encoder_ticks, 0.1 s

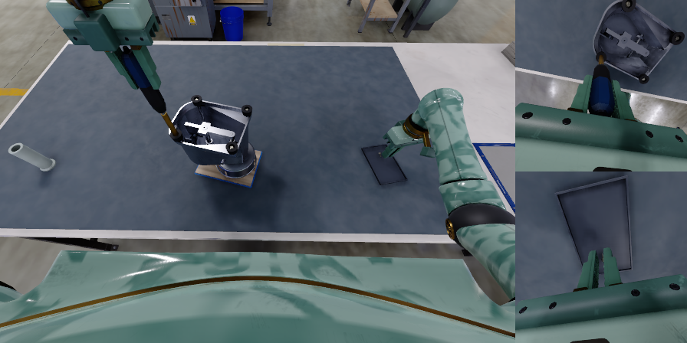R joints 34 32 -8 73 75 -123 -153, 496 -429 802, -1 0 -100, -23 97 0, 10. L joints 108 48 -84 111 147 -126 -71, 435 211 1118, 0 0 -100, 0 -100 0, 28. Torso joints 338. Base. Head 1 62. Camera 129 1 1354, 47 1 -89, 2 -100 0
2433,2410,1957,2883,2899,653,306,10,3282,2592,1093,3306,3724,619,1239,28,338,0,0,2048,2061,2757

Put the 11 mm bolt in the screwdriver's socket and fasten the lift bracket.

2434,2409,1956,2882,2898,653,306,10,3275,2592,1091,3306,3718,620,1238,18,337,0,0,2048,2061,2757
